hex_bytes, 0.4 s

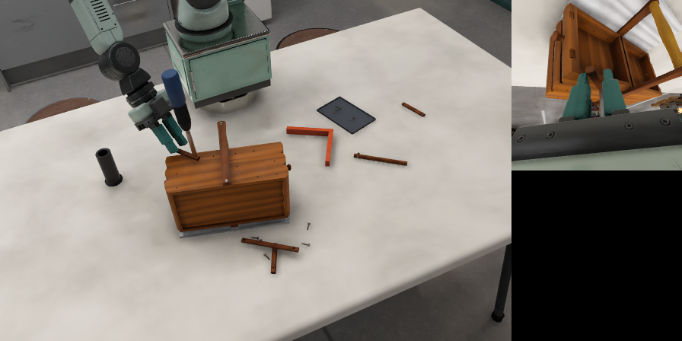R -244 747 852, 46 82 -35, 60 0 80, 20. Camera 920, -5 70 71, 100 8 0

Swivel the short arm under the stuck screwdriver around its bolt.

8068377FA8857F98BFCA5
